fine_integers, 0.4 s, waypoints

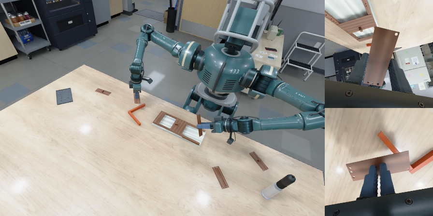R 290 -435 843, 0 0 -100, 77 64 0, 7. L 365 25 933, 3 -84 -55, 88 -24 41, 38. Base. Camera 978 73 1612, -64 -29 -71, -49 87 9
28971,-43509,84318,13288,28439,-49,660,36450,2492,93263,18864,11533,-5908,3775,0,0,0

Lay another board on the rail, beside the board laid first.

28967,-43512,84350,13310,28410,-35,35,34217,2374,89263,23502,8987,-2429,3388,-1,-11,0
